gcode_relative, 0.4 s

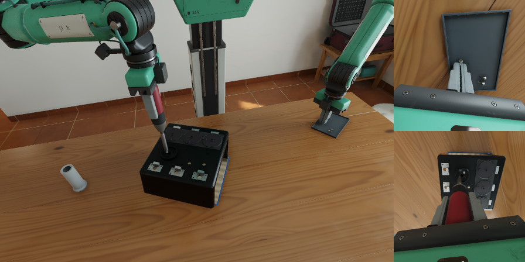R 514 -250 313, 0 1 -100, -97 26 0, 36. L 363 390 15, 0 0 -100, 93 37 0, 1. Camera 964 -194 624, -74 7 -67, 16 98 -8

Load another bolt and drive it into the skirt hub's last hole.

T1 G91 G1 X0.0 Y0.0 Z0.0 A0.0 B0.0 C0.0 S0.4
T2 G91 G1 X0.0 Y0.0 Z0.0 A0.0 B0.0 C0.0 S0.0
